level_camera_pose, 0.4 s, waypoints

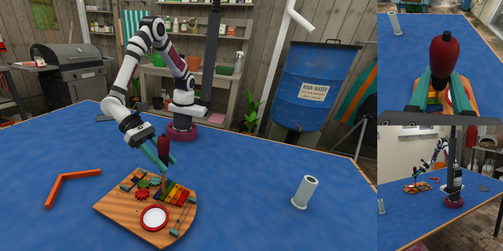R -36 321 383, 73 50 -46, -53 0 -85, 29. Camera 485, 3 46 89, 100 -7 0
R491580346573550454447500415029

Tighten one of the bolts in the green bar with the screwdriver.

R491581345573550454447500415019
